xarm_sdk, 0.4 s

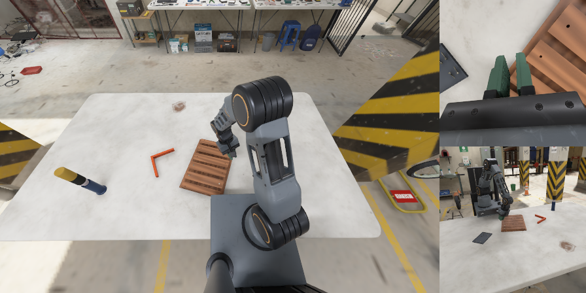R 384 91 83, -28 -30 -91, -45 88 -15, 13. Base. Camera 10 164 733, 55 -2 -83, -3 -100 0
arm.set_servo_cartesian([384.5, 90.7, 83.0, -170.6, -22.5, -156.5])
arm.set_gripper_position(118)
base.move(0.0, 0.0, 0.0)

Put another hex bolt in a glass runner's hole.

arm.set_servo_cartesian([425.2, 9.0, 77.3, -171.2, -38.2, -146.7])
